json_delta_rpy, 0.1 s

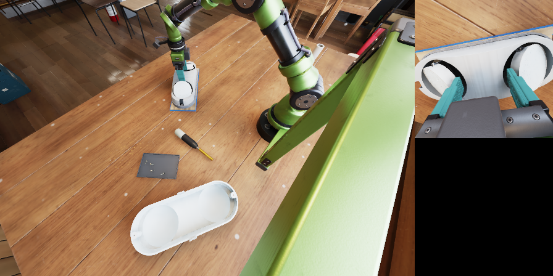R 491 72 84, -2 -4 -100, -63 78 -2, 81. Camera 21 451 527, 30 -36 -88, -77 -64 0

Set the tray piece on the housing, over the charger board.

{"arm": {"position": {"x": -0.2, "y": 0.2, "z": 0.8}, "grip": 0.77}}
